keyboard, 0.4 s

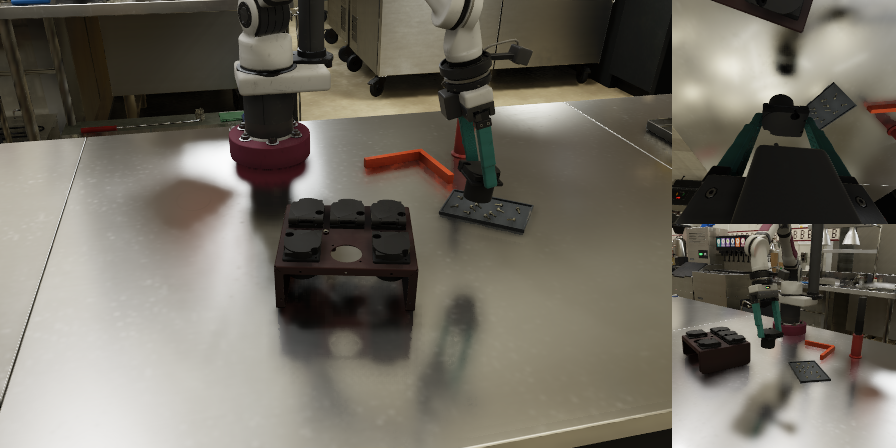R 220 392 831, 26 97 3, -16 1 99, 61. Camera 531, 0 51 86, 100 -1 0

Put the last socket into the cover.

> a78 r21 s52 k2 e4 x10
